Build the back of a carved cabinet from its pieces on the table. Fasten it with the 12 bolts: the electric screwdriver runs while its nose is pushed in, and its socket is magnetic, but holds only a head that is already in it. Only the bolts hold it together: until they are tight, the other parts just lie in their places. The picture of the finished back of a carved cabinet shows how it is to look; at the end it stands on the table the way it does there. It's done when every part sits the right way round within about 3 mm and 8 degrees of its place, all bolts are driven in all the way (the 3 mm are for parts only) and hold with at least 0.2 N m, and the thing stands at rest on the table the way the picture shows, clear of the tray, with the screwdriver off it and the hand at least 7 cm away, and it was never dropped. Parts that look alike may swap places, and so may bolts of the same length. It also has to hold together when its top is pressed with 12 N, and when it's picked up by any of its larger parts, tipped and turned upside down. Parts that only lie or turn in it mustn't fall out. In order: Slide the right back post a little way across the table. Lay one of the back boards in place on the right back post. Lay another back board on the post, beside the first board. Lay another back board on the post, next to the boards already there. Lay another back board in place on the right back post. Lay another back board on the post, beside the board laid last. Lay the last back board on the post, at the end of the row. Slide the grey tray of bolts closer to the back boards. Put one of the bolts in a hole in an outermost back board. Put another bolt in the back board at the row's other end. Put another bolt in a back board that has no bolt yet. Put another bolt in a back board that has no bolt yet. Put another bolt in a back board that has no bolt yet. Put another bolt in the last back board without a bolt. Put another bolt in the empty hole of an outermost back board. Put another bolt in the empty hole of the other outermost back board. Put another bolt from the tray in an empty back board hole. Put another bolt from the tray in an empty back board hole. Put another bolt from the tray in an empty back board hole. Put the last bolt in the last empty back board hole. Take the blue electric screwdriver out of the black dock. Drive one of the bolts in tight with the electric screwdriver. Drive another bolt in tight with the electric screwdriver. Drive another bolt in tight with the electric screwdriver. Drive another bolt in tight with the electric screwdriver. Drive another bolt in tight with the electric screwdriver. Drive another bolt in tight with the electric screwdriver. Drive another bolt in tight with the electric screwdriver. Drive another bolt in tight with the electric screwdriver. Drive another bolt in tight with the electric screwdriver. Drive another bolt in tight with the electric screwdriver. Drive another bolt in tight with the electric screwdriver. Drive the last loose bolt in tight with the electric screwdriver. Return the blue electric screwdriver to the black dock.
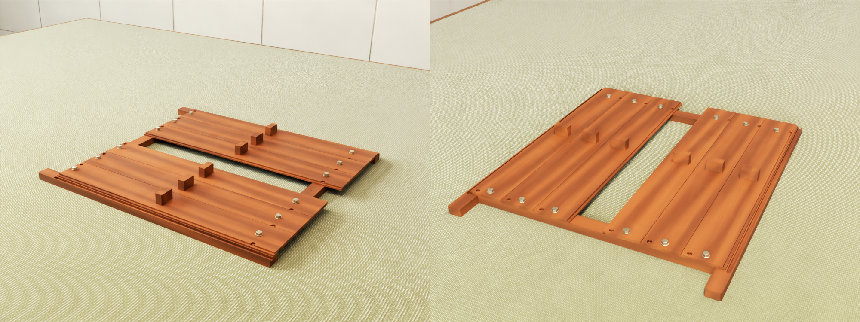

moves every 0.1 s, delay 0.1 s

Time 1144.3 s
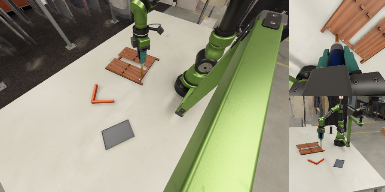C561 R498595359499600498460501592034e565501340

R501504501
hold
hold
hold
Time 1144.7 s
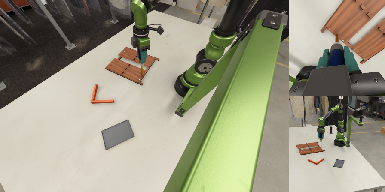C561 R498595360499600498460501592034e565501340

hold
hold
hold
hold
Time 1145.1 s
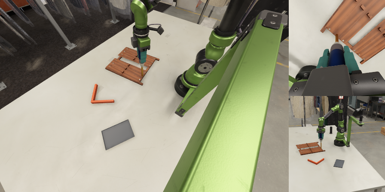C561 R498595360499600498460501591034e565501340

hold
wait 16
R500502500
R500500499501500498500
R496499495505500495500
